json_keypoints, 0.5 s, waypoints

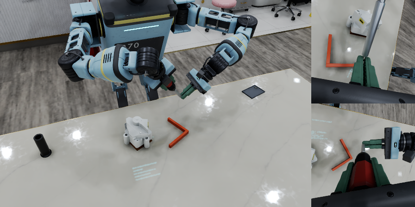R 508 0 326, -32 51 -79, -15 80 58, 33. L 453 98 193, -3 -72 -69, -95 -20 25, 3. Camera 1219 -309 910, -70 25 -67, 34 94 0
{"right": {"points": [546.7, -61.9, 420.9, 511.8, -21.7, 310.1, 503.6, 21.1, 341.1]}, "left": {"points": [456.7, 184.5, 275.6, 441.7, 95.6, 195.5, 463.4, 100.1, 189.8]}}

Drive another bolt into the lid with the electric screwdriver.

{"right": {"points": [546.4, -62.4, 424.2, 510.6, -16.8, 317.2, 504.4, 15.3, 340.4]}, "left": {"points": [456.4, 184.3, 276.4, 442.8, 95.5, 196.3, 462.1, 99.5, 191.1]}}
